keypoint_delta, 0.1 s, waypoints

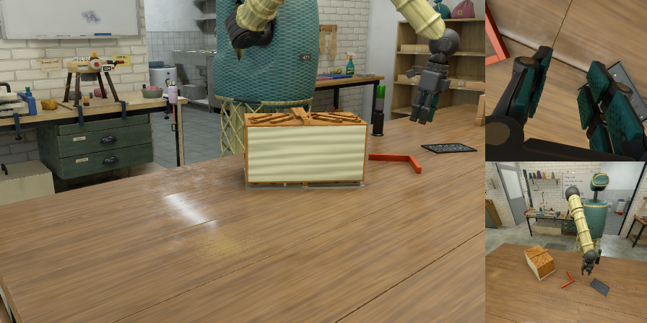R 578 259 1361, -13 98 12, 69 0 72, 40. Base. Camera 387, 0 29 96, 100 1 0

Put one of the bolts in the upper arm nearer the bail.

R531522515499499521517499498 B500500500
